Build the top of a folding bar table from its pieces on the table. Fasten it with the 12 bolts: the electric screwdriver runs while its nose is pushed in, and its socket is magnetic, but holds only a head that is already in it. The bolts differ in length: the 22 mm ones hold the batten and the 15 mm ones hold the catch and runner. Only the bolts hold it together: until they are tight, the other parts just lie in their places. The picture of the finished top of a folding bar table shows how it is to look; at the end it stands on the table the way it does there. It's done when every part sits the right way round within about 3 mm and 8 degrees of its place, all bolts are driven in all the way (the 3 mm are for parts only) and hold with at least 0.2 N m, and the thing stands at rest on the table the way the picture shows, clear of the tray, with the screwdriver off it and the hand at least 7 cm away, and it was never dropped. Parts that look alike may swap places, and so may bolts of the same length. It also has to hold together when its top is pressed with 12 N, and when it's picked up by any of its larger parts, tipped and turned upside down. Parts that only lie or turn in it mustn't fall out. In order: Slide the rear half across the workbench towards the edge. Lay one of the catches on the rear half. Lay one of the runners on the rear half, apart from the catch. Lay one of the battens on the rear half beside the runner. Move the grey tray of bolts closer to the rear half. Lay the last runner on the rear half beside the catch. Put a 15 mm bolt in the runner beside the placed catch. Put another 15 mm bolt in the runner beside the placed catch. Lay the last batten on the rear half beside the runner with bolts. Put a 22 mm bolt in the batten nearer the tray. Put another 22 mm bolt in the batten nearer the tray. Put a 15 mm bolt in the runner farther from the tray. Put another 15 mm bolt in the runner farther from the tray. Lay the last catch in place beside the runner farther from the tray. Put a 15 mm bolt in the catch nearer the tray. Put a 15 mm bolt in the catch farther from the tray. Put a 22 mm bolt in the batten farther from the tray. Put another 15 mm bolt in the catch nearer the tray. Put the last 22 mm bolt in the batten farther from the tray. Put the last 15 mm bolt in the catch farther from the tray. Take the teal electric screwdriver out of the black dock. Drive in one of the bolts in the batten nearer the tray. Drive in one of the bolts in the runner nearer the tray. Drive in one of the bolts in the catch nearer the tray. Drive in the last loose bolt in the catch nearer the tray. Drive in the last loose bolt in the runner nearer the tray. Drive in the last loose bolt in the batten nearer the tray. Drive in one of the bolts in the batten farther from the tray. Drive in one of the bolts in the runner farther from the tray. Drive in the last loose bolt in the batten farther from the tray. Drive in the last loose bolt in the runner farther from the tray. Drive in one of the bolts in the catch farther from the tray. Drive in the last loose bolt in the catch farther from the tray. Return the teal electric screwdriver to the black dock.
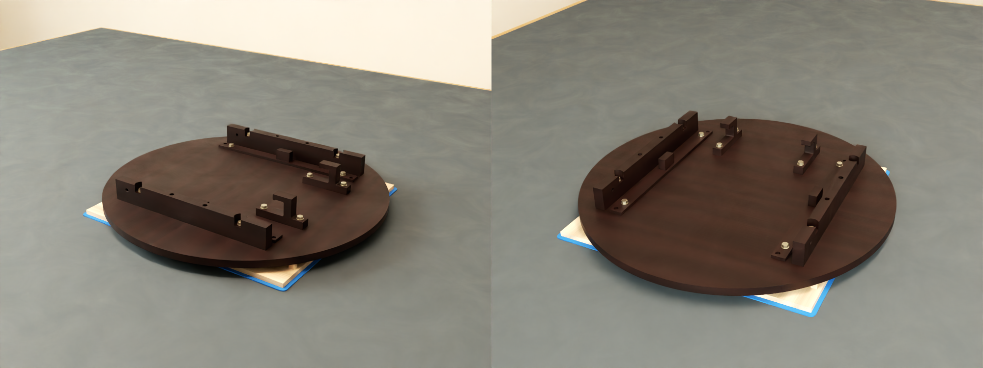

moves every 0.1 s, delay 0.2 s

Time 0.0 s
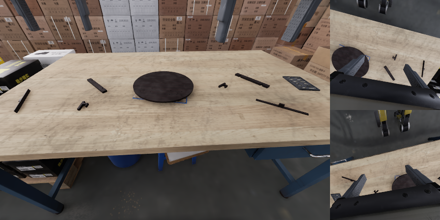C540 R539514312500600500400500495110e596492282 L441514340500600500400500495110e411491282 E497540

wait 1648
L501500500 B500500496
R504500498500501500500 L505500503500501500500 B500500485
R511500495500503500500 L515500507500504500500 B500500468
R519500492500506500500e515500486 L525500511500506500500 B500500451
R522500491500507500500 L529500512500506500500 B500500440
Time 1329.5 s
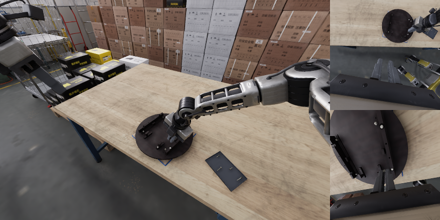C540 R503621344482597518571525434006e571534316 L432545326522594524573500431017e382514255 E487540

R466500512509494485500
R466501513509494485500
R468502513508494485500
R470506511507495485500
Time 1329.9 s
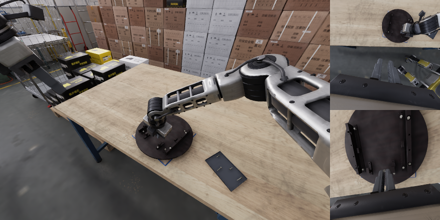C540 R488621349502595530581516444006e546534318 L432545326522594524573500431017e382514255 E487540

R473511509506495486500
R480515505505496489500
R487517502503497493500
R493515500502499497500
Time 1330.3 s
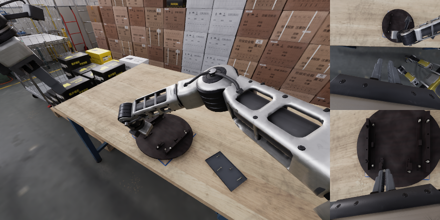C540 R476624354519590539587503451006e525542312 L432545326523594524573500431017e382514255 E487540

R498511500501500499500e495513494
R500506500
hold
hold
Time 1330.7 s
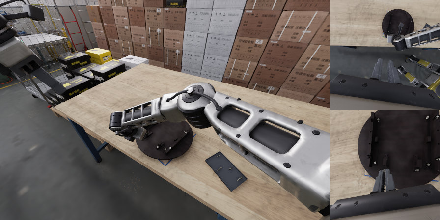C540 R474630354523588542588500452006e521548309 L432546326523594524573500431017e381514255 E487540

hold
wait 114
R501500501
R502501503
R503502504
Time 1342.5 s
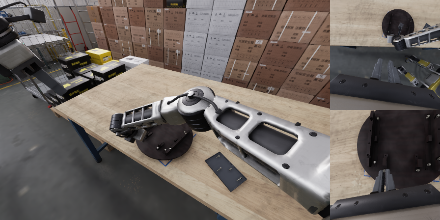C540 R474631354523588542588500452006e521548309 L432546326523594524573500431017e381514255 E487540

R503503504
R502503502
R501503500
hold
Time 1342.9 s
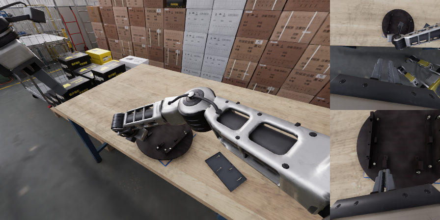C540 R475632355523588542588500452006e521549309 L432546326523594524573500431017e381514255 E487540

hold
hold
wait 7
R499500501
hold
